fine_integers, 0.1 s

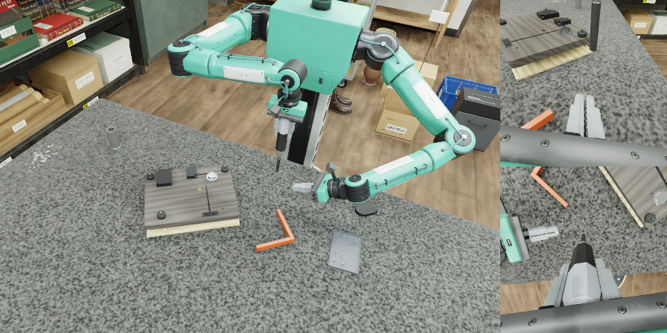R 491 50 1052, 0 0 -100, 8 -100 0, 32. L 508 132 854, 0 -91 -42, -99 7 -15, 2. Base. Camera 1359 272 1751, -67 -25 -69, -40 91 6
49103,4951,105249,31383,1326,12,3234,50762,13250,85354,14088,-16645,10714,160,0,0,0

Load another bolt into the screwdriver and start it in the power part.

48900,5700,105456,31405,1335,19,2212,48905,9775,85964,13807,-14246,10930,37,0,12,1
